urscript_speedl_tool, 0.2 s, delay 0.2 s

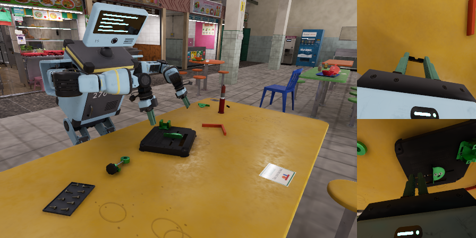R -114 394 1006, 25 97 -6, 23 0 97, 9. L 80 452 1510, 46 88 -11, -23 0 -97, 38. Base. Camera 529, 1 35 94, 100 -3 0

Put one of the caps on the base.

speedl(in_tool([0.029, -0.024, -0.029, 0.00, 0.00, 0.00]), a=5) # right
rq_move(233) # right
speedl(in_tool([-0.024, 0.209, -0.037, 0.01, -0.70, 0.01]), a=5) # left
rq_move(188) # left
set_base([0.000, 0.000, 0.00])
